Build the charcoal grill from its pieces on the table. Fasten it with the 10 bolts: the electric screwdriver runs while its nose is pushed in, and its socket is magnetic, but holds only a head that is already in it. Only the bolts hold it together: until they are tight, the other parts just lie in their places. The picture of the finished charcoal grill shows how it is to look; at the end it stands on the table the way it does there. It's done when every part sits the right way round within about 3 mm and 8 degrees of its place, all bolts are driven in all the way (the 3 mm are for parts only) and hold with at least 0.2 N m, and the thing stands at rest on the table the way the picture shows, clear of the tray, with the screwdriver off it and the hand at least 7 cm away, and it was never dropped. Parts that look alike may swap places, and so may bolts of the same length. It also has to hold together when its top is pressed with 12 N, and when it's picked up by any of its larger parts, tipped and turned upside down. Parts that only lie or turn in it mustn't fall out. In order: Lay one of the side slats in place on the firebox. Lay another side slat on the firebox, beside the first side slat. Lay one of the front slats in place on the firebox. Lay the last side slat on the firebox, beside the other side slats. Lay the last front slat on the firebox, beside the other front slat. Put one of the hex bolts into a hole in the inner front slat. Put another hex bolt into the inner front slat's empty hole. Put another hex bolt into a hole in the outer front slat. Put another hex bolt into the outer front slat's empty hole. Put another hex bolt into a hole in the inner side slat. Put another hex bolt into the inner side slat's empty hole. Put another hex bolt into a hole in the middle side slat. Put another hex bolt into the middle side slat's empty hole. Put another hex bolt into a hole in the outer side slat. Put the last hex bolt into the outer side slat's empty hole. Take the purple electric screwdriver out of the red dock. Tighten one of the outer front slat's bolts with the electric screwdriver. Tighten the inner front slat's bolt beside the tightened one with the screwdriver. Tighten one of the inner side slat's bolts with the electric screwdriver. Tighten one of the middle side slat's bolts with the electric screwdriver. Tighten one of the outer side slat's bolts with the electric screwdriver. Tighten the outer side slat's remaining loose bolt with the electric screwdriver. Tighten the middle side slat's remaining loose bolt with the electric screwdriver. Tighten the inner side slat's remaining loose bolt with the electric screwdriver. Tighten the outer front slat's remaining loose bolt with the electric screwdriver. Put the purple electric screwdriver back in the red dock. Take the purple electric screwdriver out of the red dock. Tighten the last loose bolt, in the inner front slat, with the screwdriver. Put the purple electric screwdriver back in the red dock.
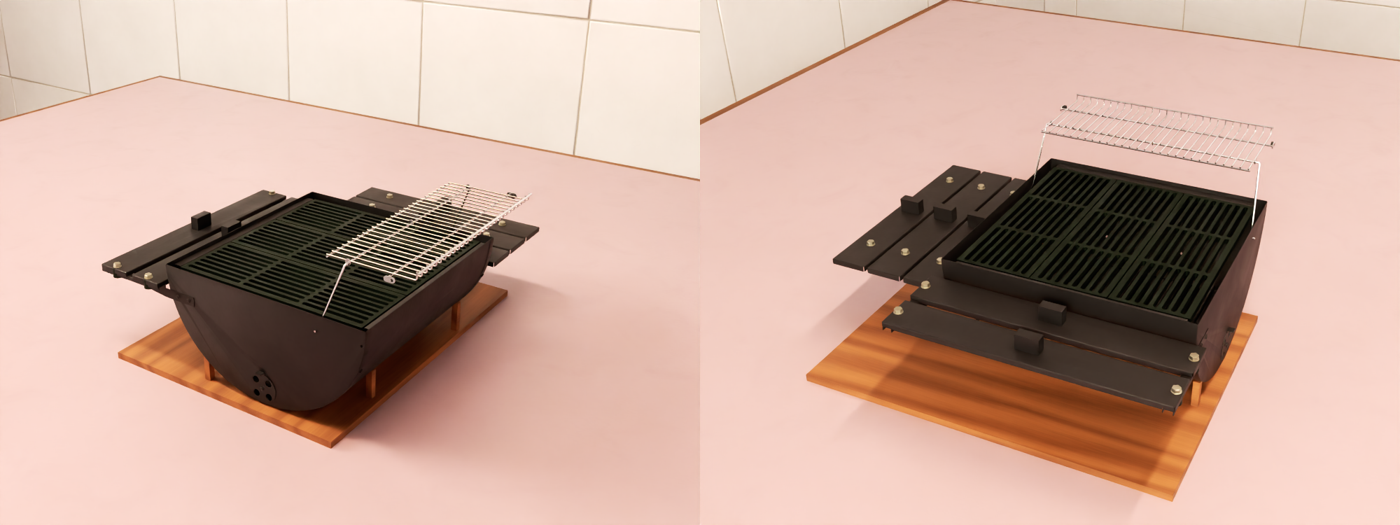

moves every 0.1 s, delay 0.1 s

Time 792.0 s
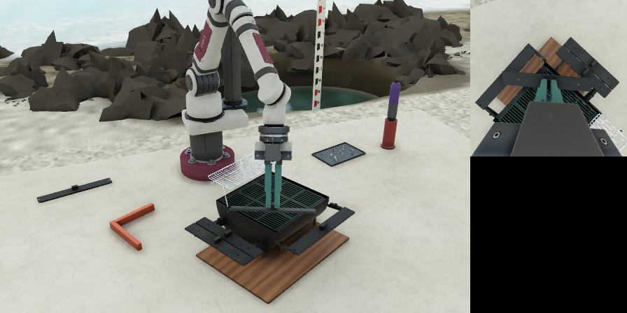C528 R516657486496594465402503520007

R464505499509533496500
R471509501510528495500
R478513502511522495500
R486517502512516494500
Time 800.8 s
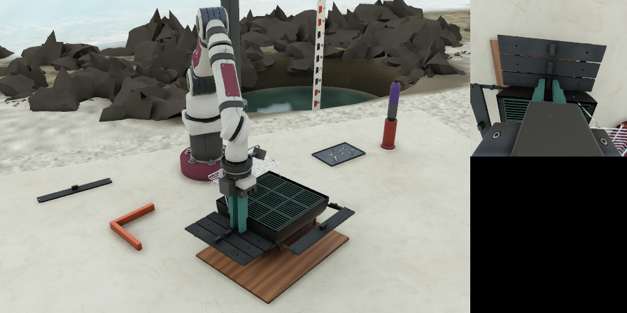C528 R499671487500600499429500571015

R493484505500503500500
R483486511500507500500
R472491517500512500500
R465494522501516500500
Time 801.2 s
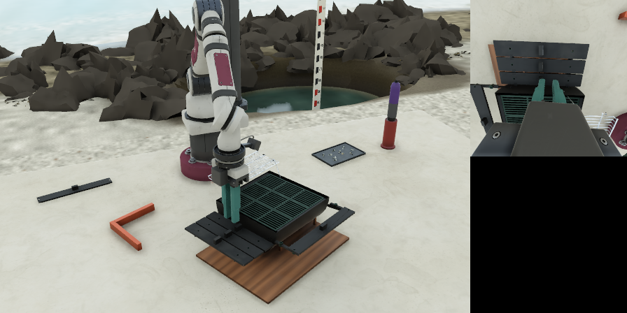C528 R493666491500600499435501576015

R460496525501518500500
R456499528501519500500
R455501528501519501517
R456502528501519501500
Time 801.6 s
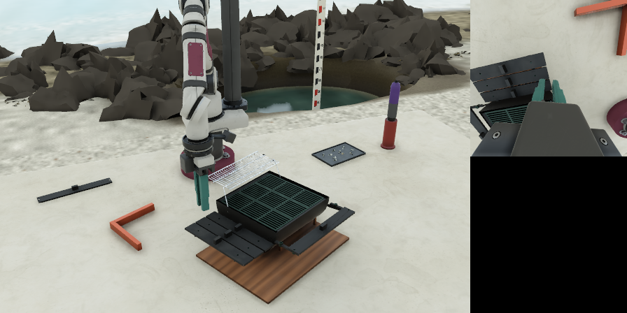C528 R475665502501600499458502591015

R457504528501519501500
R458504528501519501500
R459503528501519501500
R458503528501519501500
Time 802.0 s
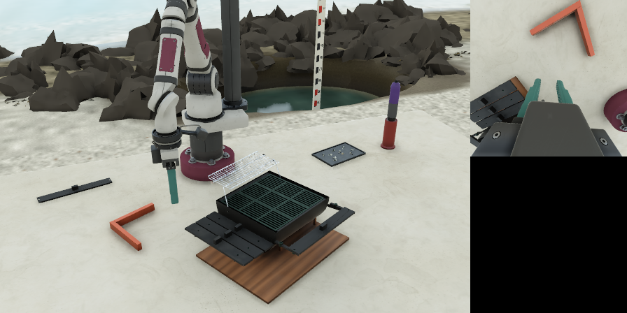C528 R457666514501600499485502599032

R457504528501519501500
R458505528501519502500
R458506529501519502500
R457506529501519501500
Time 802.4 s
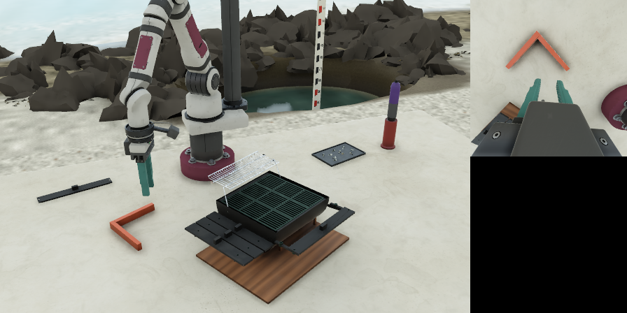C528 R439668526501600498514502599032

R457507529501519501500
R456508528501519502500
R456508528502519502500
R457508529502519501500
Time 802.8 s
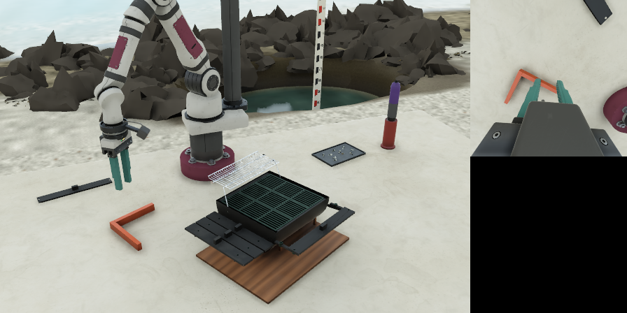C528 R420671538501600498541501591032

R456508529501519501500
R456509527501519502500
R457510525501518502500
R459511525501518501500
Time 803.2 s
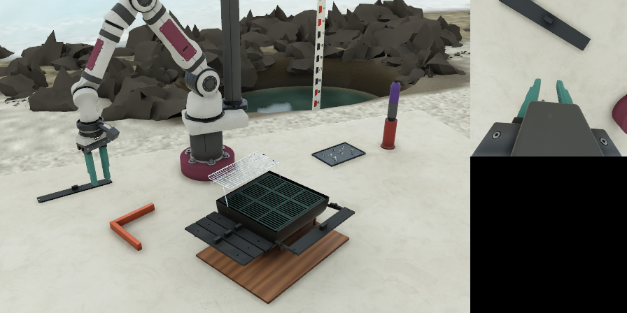C528 R402675550501600499565500576032

R461511525501517501500
R465510522501515502500
R469511519501513502500
R475511516501511501500
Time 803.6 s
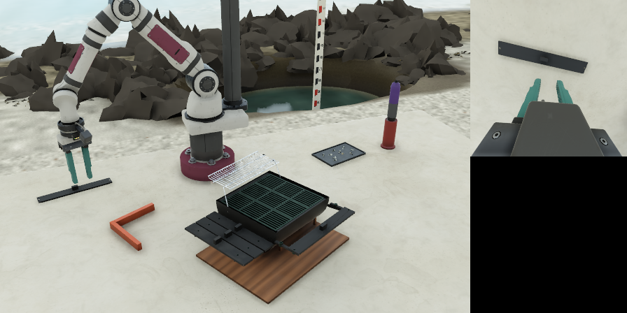C528 R386679560500600499581500558032

R481512513500509501500
R487514508500505501500
R493513504501502501500
R498508502
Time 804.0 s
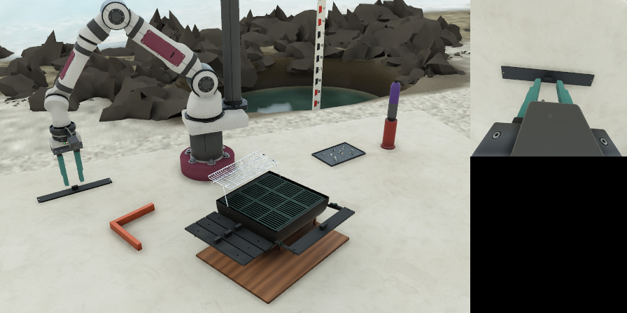C528 R379685564501600499587500549032

R499503500500500501500
hold
R500500500
hold
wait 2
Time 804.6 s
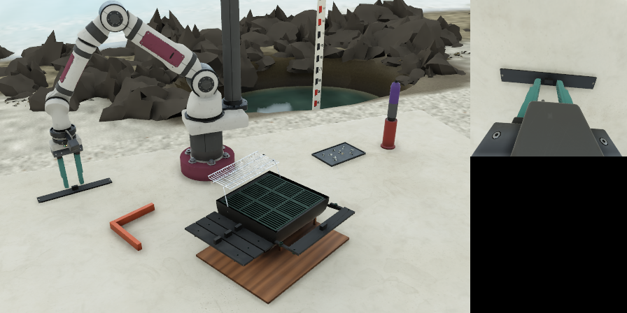C528 R378686564500600500587501549032

hold
R500503500
R500506501
R500506501
R500505500
R500504499
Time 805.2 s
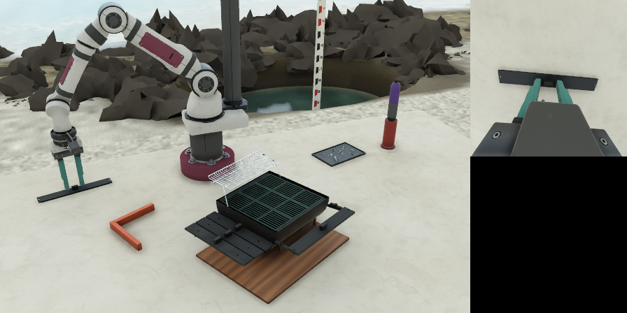C528 R378688565500600500587500549032

R500503499
hold
hold
R500500500500500500468
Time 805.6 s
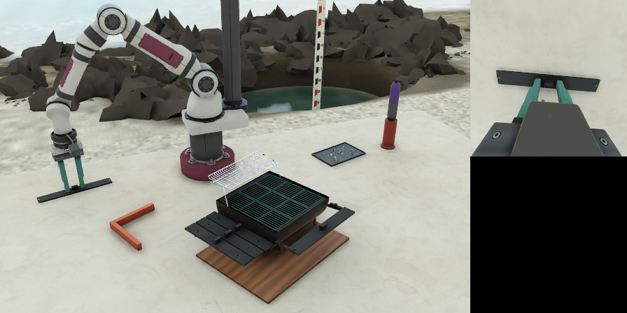C528 R378689564500600500587501549032

hold
hold
hold
hold
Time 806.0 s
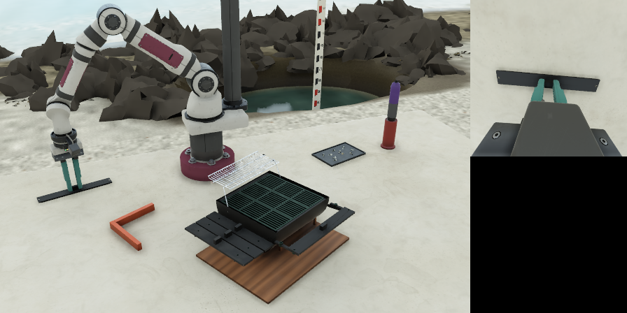C528 R379689564500600500587500549017

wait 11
R500497500
R501488500
R503479500
R508473498
R514469495
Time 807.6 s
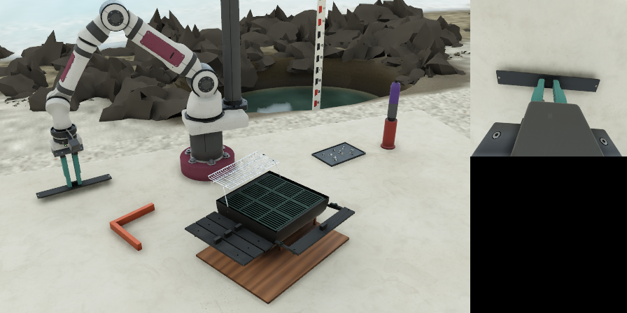C528 R379684564499600500587501549017

R523466490500499499500
R531467485500498499500
R536471483500498499500
R538475482500498499500
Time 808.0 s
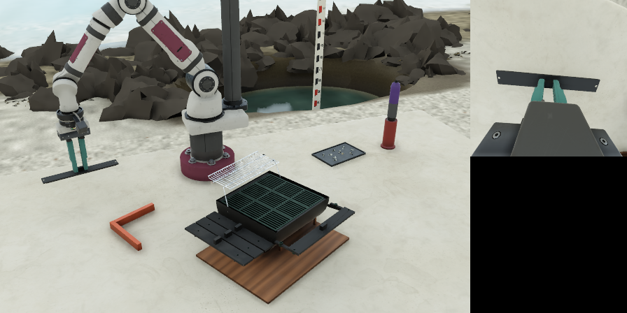C528 R388670560498600500587502550017

R541478480500498498500
R543481480500498498500
R545482480500498498500
R545484479499498498500
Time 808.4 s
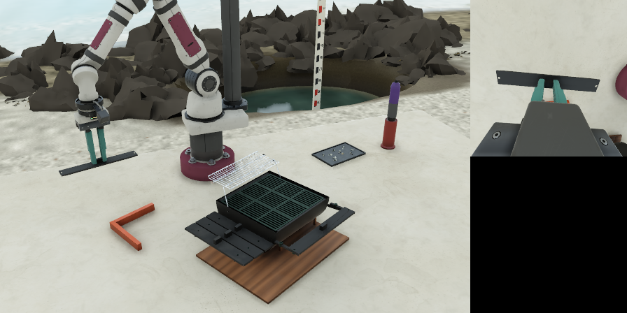C528 R406660552498600500585501553017

R544487478499498498500
R543489478499498499500
R544489478499498499500
R545490477500497498500
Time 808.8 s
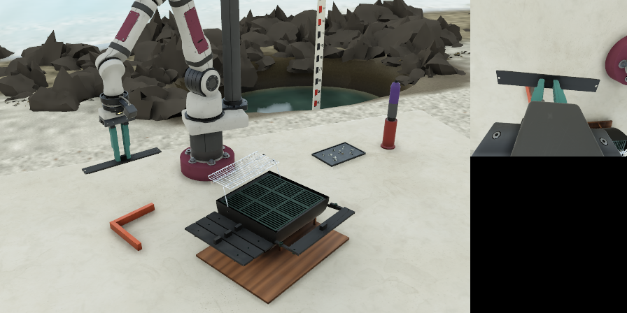C528 R425654543498600500583502555017

R545491477
R545492478499498498500
R546492478499498498500
R546492478499498498500
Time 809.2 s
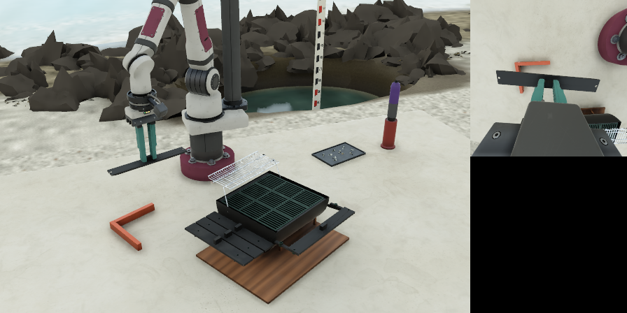C528 R444650533498600500581502558017

R547492479499497498500
R547493479
R547495478499498498500
R547496478499497498500
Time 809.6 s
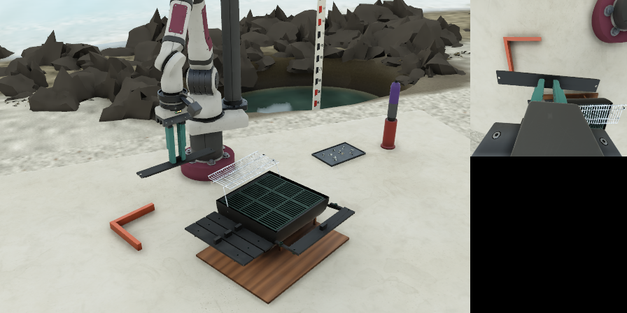C528 R464646524498600500579502561017

R547497478
R547498478500498498500
R545500478500497498500
R545501478499498498500
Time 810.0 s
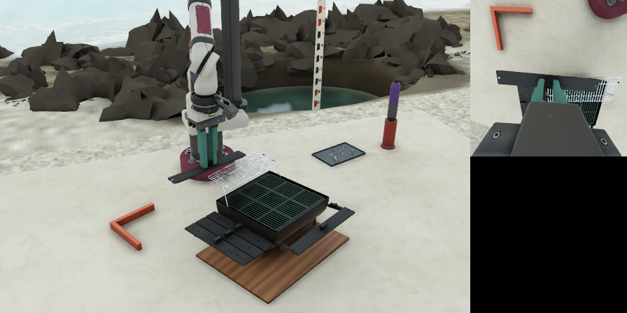C528 R484645515498600500577501564017

R546501478499498498500
R547502478499498498500
R548504478499498498500
R547506477499497499500
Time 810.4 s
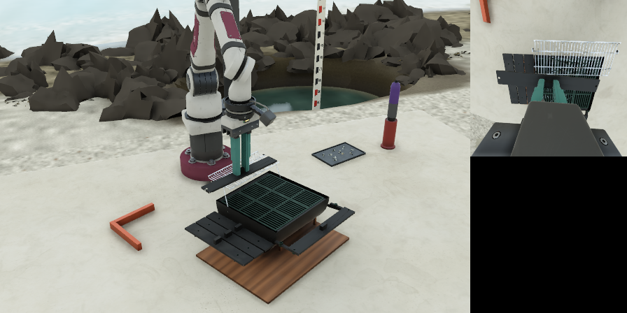C528 R503645506499600500575501566017

R546508477
R545511478499498498500
R542515479499498498500
R538519481499498499500
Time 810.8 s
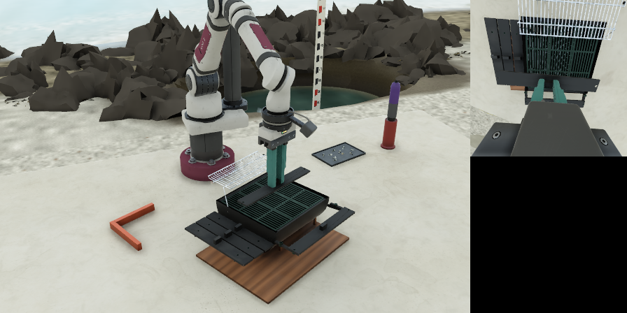C528 R523649496499600500573501569017

R531522485499498499500
R525523489
R518523491
R511523494
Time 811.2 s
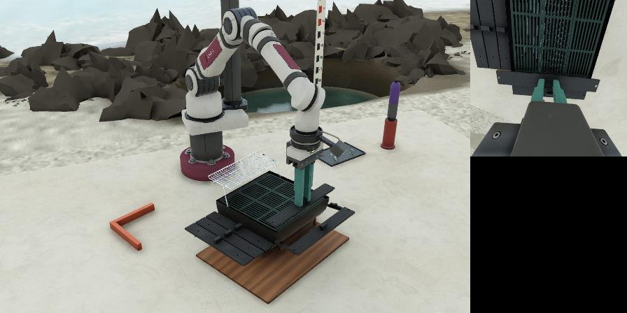C528 R537658489499600500571501570017

R506520497499499499500
R503515499
R501509500
hold
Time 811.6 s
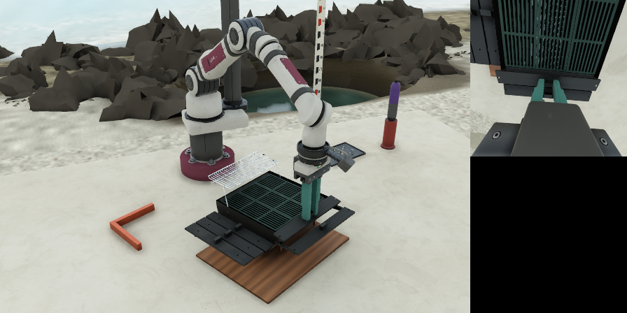C528 R540665488500600499570501571017

hold
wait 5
R501506500498500497500
R501506500495500494500
R501506500494500493500
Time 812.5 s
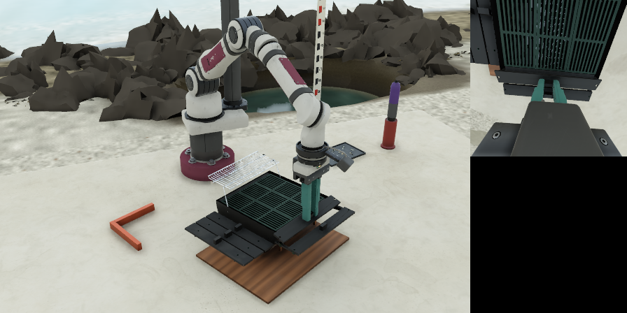C528 R540665488502600497570501571017

R502507500494500493500
R502507500494500493500
R502507500494500493500
R502507500496500496500
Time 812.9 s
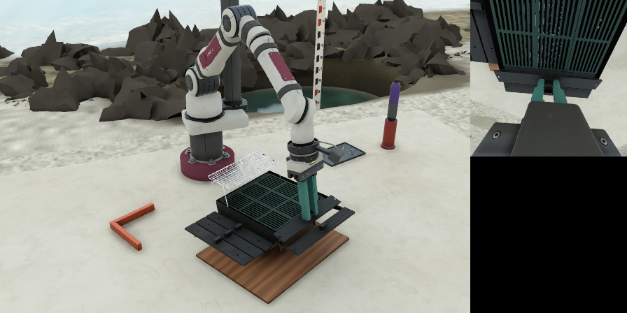C528 R540665488512598487571500571017

hold
hold
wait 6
R501508500499500498500
R502509499496500494500
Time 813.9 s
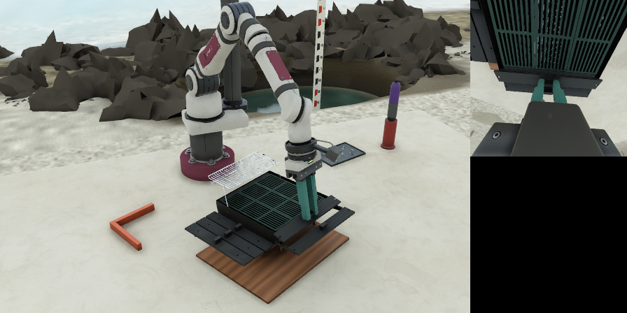C528 R540665488514598485571501571017

R501511498493500492500
R501512498
R501514498
R502514499
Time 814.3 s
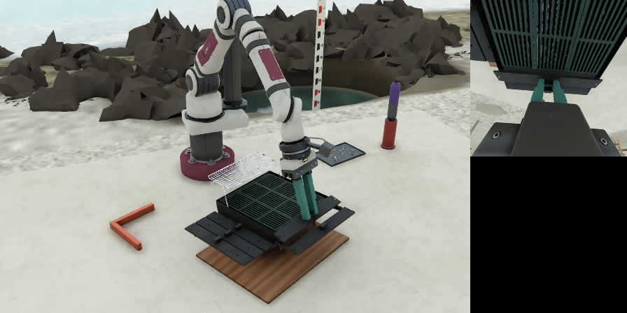C528 R540664488521596479571500571017

hold
hold
R502513500
R502513500
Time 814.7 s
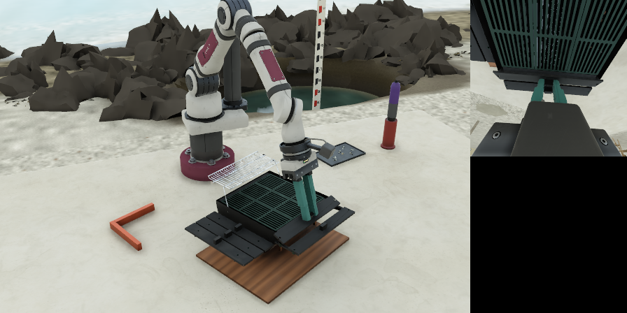C528 R540665488520596479571501571017

R502514500
hold
R501511500500500499500
hold
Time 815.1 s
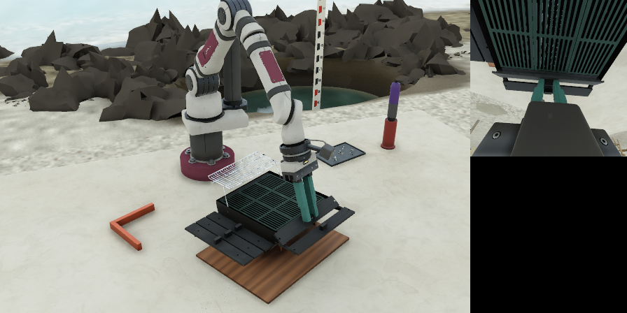C528 R540666487521595478571501571017

hold
hold
hold
hold
hold
hold
hold
hold
hold
hold
hold
hold
hold
hold
hold
hold
hold
hold
hold
hold
hold
hold
hold
hold
hold
hold
hold
hold
hold
hold
hold
hold
hold
hold
hold
hold
hold
hold
hold
hold
hold
hold
hold
hold
hold
hold
hold
hold
hold
hold
hold
R501511500
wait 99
R501509500
R500507500
R500505500
R500502500
R500500500
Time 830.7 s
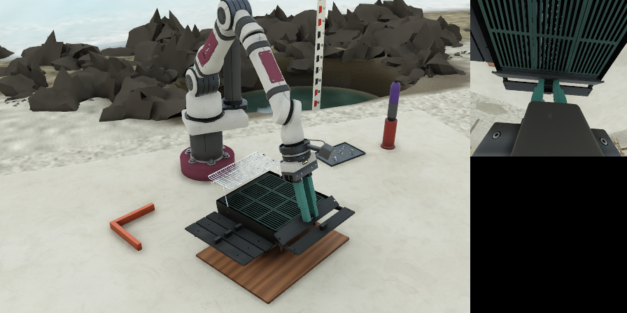C528 R540666487521595478571501571017

R500497500
R500494500
R500491500
R500485500
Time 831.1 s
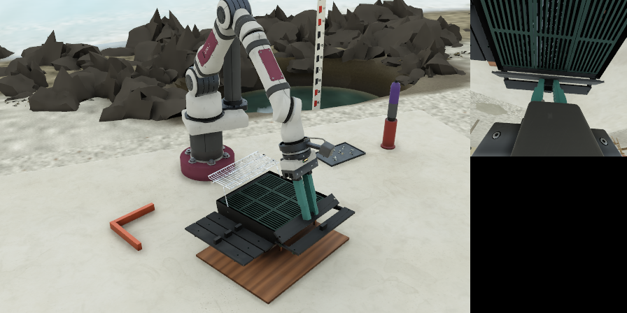C528 R540664487521595479571500571017

R500480499
R494482498504497502500
R485486497509494503500
R471490496512495502500
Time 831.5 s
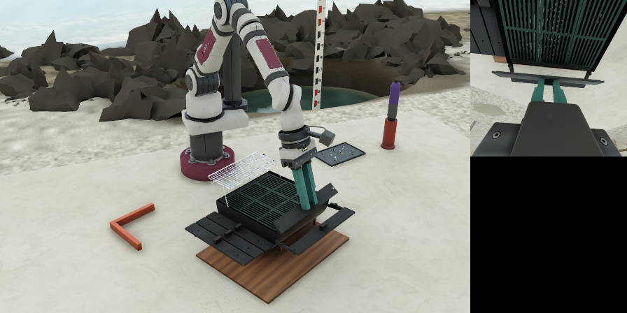C528 R538656487520596483568498573017

R458493495512497501500
R452495494510498498500
R451495492508498495500
R452496489506498493500
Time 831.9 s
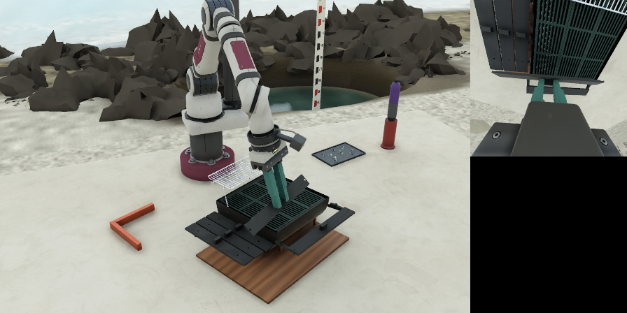C528 R520653484523597500564485575017

R452498487504498491500
R453500487501498489500
R453502488498498488500
R454503489496498488500
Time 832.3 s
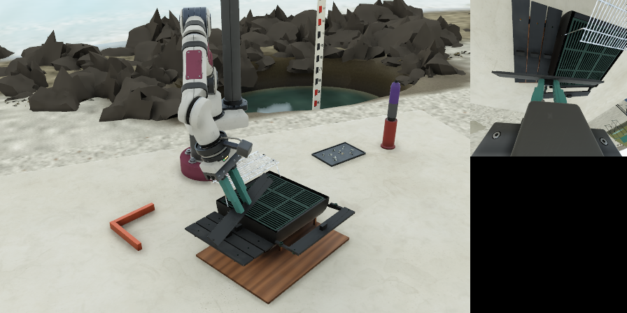C528 R500652479538592505558472576017

R455504489494499487500
R455506490492500488500
R454508491490500489500
R455511492489499491500
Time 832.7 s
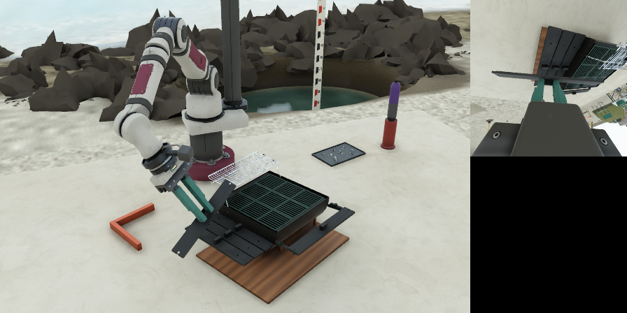C528 R479654475555583496551469580017

R455513494488499493500
R455516495486500494500
R456520496485500495500
R461525495485500496500
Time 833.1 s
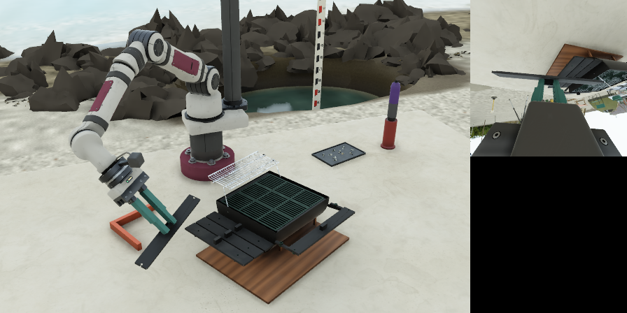C528 R459660472565574482547480586017

R468530494485501496500
R478533495487501496500
R488534495490501497500
R495532497493501498500
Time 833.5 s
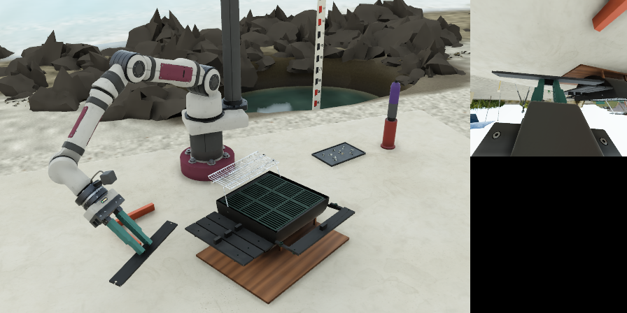C528 R447673470570564467547494588017

R498529498494501499500
R500524499
R500518499499501500500
R500510500
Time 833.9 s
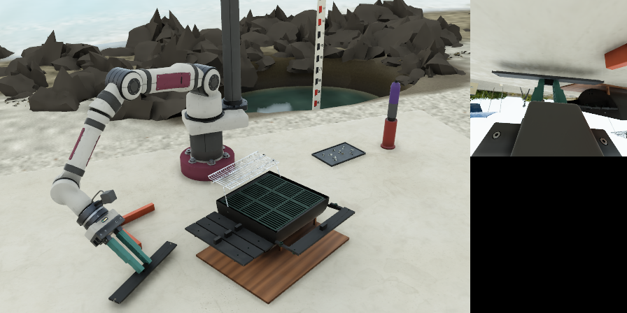C528 R446685469570560462547500588017

hold
hold
hold
hold
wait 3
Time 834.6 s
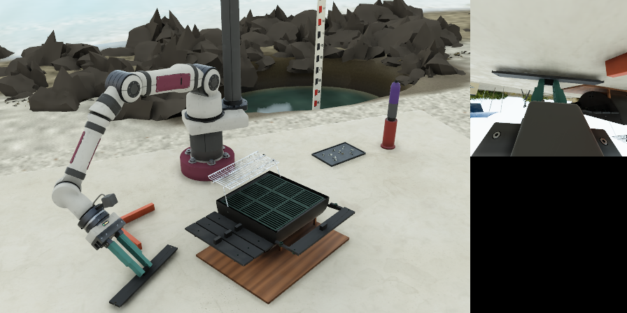C528 R446686469570560462548500588017

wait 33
R500502499
R500504498500499500500
R500504499
R500503500
R500502500
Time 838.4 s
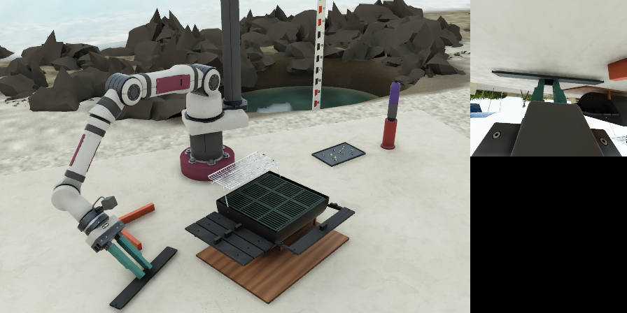C528 R446688469571560463547500588017

R500502500
hold
R500501501
hold
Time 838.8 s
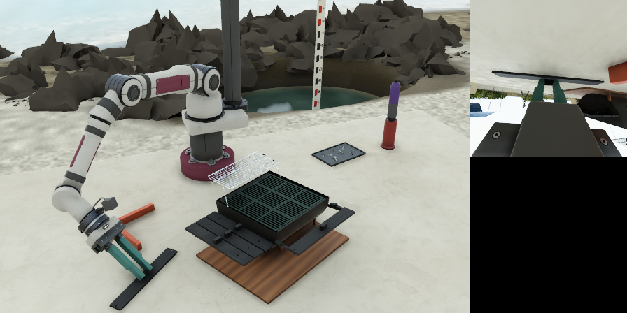C528 R446688469571560462547500588017

hold
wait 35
R500501500500500500515
R500501500500500500508
hold
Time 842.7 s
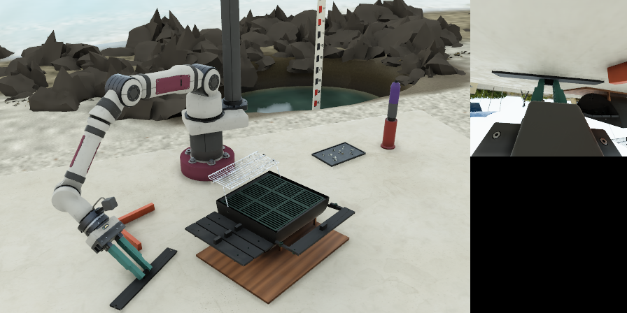C528 R446688469571560462547500588019

hold
hold
R496498502501500502500
R491493505502500504500
R491490504505500508500
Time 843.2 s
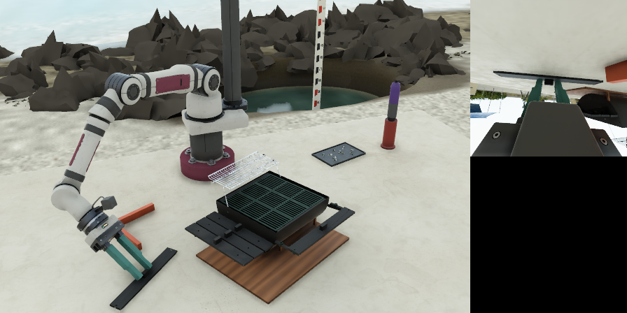C528 R445688470570561463547500588025

R495491502508500515507
R499493501511500521500
R501494500513500524500
R502495499513500525500
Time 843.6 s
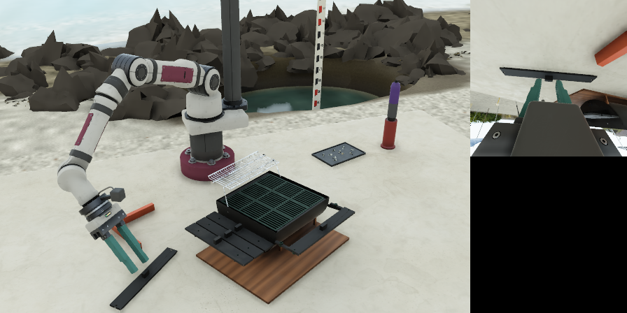C528 R443684471552581472547500588032

R503496497513500525500
R504497497512500523500
R503498498511500520500
R503500498509500517500
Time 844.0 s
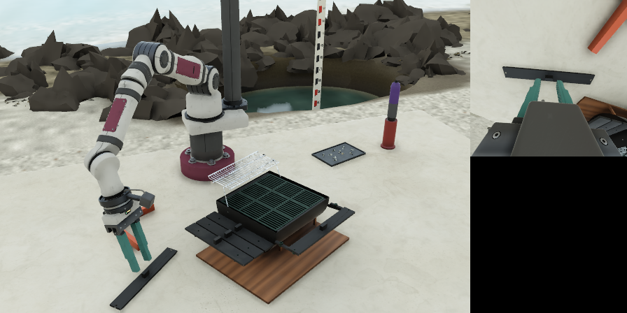C528 R445683470520597489547501588032

R502503498508500515500
R502507499506500511500
R501511500503500506500
R500509501501500503500
